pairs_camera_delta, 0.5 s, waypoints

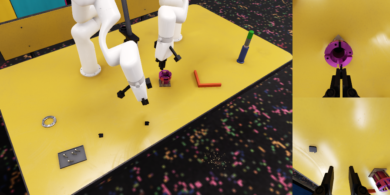R -11 4 1110, 21 55 81, -21 -78 59, 30. L 87 -186 1259, -6 72 70, -69 48 -55, 4. Camera 1674, 1 -69 -73

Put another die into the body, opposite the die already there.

R: position x=+1 y=+93 z=-4 rotation rx=-7.8 ry=-1.9 rz=+17.7 | L: position x=+3 y=+8 z=+13 rotation rx=+2.3 ry=+1.9 rz=-2.5 grip=-4
